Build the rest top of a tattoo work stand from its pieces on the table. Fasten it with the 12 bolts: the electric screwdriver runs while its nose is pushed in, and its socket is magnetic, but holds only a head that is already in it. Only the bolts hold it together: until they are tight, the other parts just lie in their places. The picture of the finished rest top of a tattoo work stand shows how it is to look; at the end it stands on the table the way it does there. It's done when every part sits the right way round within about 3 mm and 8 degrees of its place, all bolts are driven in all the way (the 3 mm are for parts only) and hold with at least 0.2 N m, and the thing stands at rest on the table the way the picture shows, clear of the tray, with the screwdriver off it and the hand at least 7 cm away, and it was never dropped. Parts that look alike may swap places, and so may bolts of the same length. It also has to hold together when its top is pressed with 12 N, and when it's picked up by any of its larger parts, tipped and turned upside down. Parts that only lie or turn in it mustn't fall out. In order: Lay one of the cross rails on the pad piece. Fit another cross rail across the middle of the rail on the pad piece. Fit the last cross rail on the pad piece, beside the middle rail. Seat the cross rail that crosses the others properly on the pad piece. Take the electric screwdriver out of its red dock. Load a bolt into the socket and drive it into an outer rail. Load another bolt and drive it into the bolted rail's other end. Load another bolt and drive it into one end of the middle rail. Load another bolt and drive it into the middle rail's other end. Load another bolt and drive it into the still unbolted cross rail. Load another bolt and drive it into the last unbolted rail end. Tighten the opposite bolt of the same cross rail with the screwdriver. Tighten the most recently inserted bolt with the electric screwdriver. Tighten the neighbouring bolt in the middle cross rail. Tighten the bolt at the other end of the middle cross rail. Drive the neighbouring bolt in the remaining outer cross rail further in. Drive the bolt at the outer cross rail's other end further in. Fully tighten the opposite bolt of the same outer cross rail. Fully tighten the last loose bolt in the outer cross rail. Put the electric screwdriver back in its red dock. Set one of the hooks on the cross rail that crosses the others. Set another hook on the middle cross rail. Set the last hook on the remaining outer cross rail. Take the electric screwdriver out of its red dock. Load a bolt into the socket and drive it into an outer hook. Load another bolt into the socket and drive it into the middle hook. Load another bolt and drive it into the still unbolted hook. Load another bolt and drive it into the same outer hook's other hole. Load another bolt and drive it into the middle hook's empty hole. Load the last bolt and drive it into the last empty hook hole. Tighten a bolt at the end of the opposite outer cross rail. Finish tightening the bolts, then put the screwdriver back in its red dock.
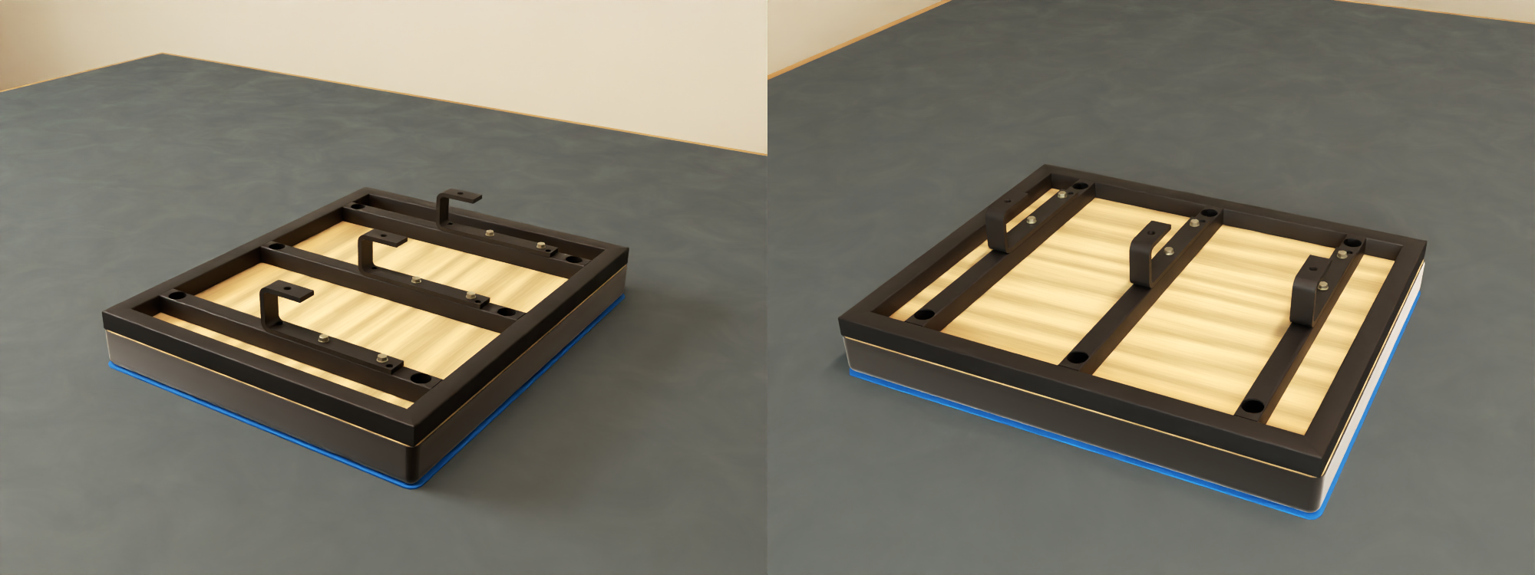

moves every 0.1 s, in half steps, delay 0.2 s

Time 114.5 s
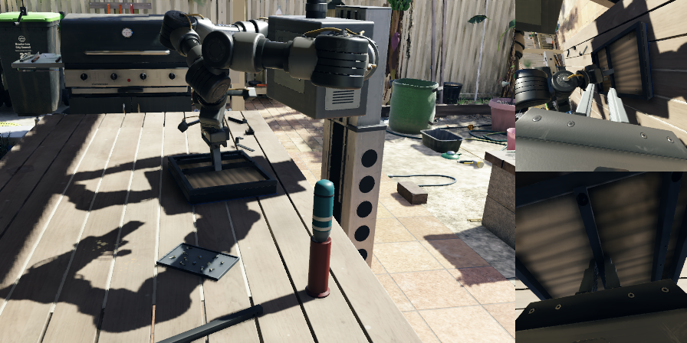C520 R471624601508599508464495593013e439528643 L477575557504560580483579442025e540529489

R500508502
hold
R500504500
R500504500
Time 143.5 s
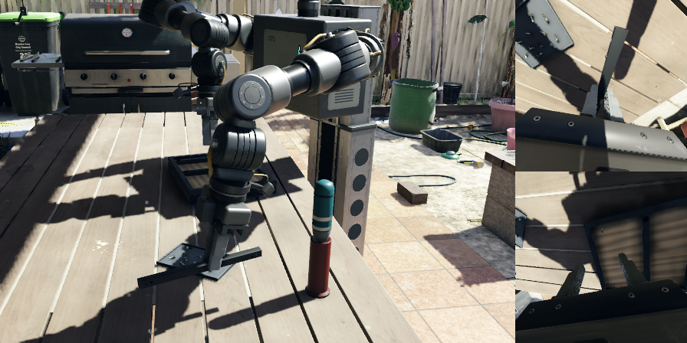C520 R469597573501597477466522591062e428511629 L482610443479598496542505409013e539529489

R489466469464520498500 L480464615515530500500
R489466469463520495500 L482464616515528500500
R487466469463520495500 L481464613517528501500
R487468469463520495500 L479466613516530502500
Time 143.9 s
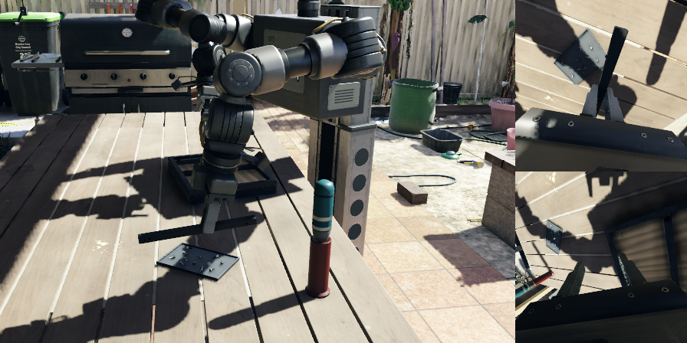C520 R466590566496587451481547586062e423511636 L478603468480597510520514403013e546521488

R487468469464518494500 L480466615516530502500
R489466469464516494500 L482466616516530504500e498482504
R489466469462516493500 L482464616517528505500
R489468469462516493500e483528515 L482462616517528505500
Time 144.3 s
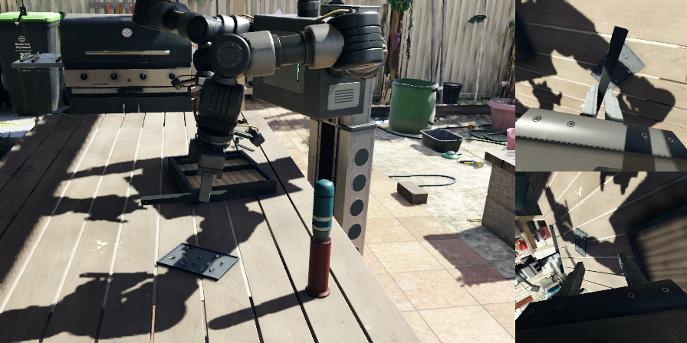C520 R463583560492573432493567574062e420514639 L474596490482595523501524403013e546518488

R488470471463516491500 L482464616517528505500
R488472471465514490500 L480464615517528507500
R491474475467510491500 L480464615518528508500
R492478482473508493500 L481464609518526510500e480494507
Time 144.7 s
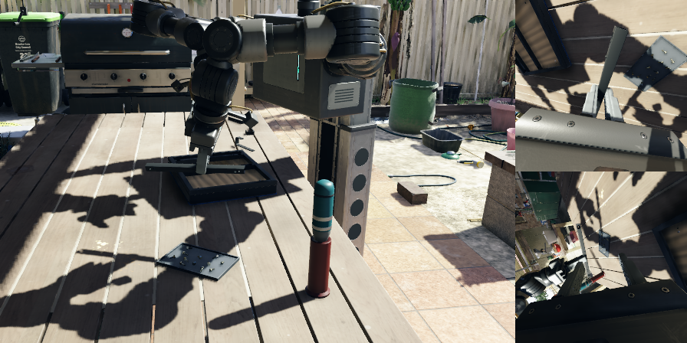C520 R461577554488555417504584555062e416521642 L470589512484592536481533407013e544516489

R494486489481506494500 L484466600516524509500
R498490495488502497500 L487472579512520507500
R499496497 L492482555509514504500
R500498500498500499500 L493490532507508503500
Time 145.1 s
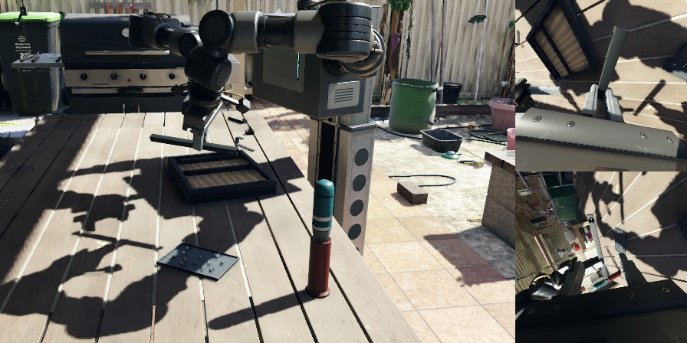C520 R460574551486543411510590542062e413530645 L467582531485587547465540415013e540515490

hold
hold
hold
hold
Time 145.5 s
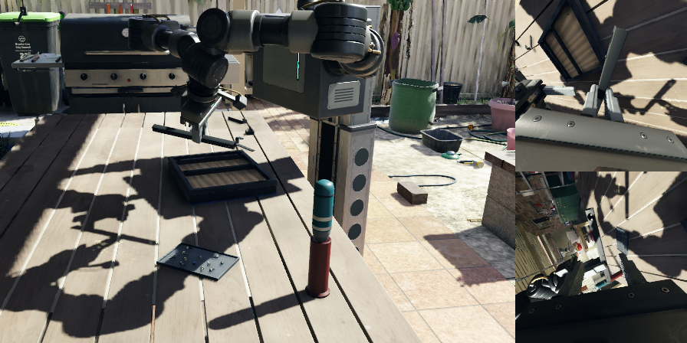C520 R460574551486543411510590542062e413530646 L467581535486585550461542418013e539515491

R500500500 L499500502
hold
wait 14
R501500498500500500468
R499502491
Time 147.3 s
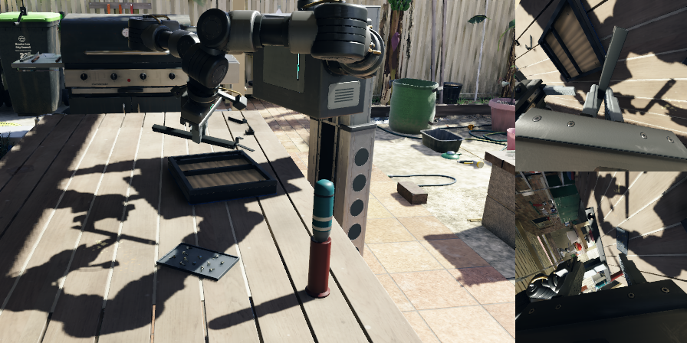C520 R460574551487543411510590542062e413530646 L466581535486585550461542418013e539516491

R499508482
R496514468
R495520459
R494520452498500499500
